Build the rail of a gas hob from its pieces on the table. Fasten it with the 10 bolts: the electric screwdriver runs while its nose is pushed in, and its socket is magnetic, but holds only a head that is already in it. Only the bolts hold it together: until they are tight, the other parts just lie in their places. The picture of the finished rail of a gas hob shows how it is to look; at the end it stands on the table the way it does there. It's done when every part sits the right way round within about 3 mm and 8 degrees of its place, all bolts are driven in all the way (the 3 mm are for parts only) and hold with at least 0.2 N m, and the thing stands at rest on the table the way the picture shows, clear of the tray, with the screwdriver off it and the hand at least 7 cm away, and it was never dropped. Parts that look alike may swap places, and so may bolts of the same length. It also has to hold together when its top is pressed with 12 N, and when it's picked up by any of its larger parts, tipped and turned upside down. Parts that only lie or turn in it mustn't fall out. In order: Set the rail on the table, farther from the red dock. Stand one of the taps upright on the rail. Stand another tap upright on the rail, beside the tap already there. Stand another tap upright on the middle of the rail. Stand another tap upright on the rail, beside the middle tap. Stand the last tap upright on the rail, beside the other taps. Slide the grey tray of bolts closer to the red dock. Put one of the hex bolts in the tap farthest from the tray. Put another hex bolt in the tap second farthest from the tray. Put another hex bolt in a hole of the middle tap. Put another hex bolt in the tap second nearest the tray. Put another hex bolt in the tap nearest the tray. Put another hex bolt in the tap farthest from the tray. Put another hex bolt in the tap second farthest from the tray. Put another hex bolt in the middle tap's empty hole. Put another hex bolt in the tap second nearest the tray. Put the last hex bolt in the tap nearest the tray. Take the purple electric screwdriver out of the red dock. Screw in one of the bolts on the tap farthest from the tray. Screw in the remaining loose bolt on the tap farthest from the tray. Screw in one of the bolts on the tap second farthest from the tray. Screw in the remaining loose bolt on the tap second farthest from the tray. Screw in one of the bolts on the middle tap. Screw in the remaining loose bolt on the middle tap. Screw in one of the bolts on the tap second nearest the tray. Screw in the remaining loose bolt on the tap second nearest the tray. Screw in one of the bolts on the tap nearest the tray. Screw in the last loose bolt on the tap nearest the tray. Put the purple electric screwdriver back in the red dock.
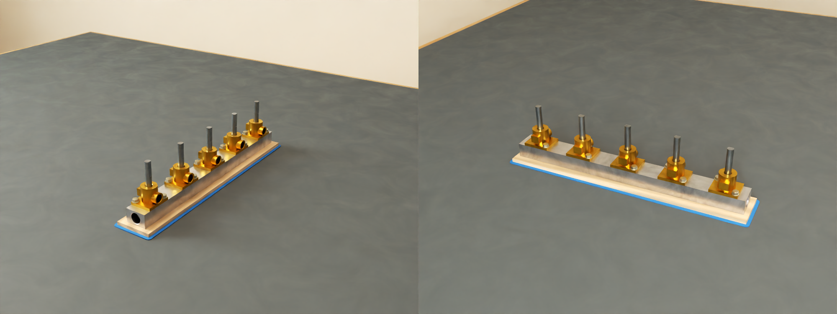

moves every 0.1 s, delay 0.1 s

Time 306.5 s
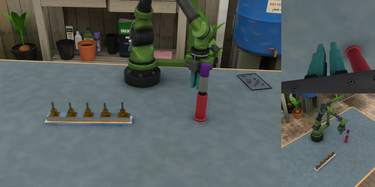C530 R554649520499600500580501440012e509540556

R551504526500482499500
R549504527500482499500
R547505528500481499500
R545506527500481500500
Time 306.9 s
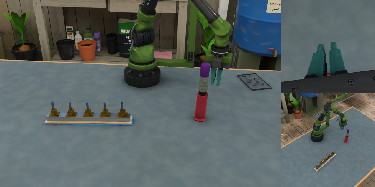C530 R576651531499600500593501464012e519544550

R545508526500481500500
R545509525501482499500
R545510526501482499500e533523490
R543512527500483499500e533527488
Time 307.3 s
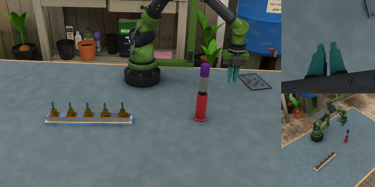C530 R595654543499600500600501492012e533551546

R540514527500485499500e531530486
R534513522500488499500e527530487
R526512516500492499500e521527490
R517509511500495499500e514519493
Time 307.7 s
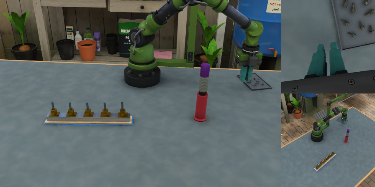C530 R612660553499600500599501514012e546564541

R509506506
R504503502
hold
hold
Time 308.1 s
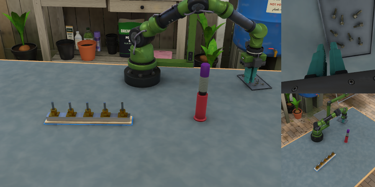C530 R617663557500600500598500519012e550569539

hold
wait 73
R499502500e500504496
R499505500
R499508499e502508493
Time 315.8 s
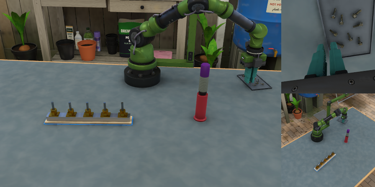C530 R617663557500600500598500518012e550569539

R499510500
R500509500
R500506500
R500503500
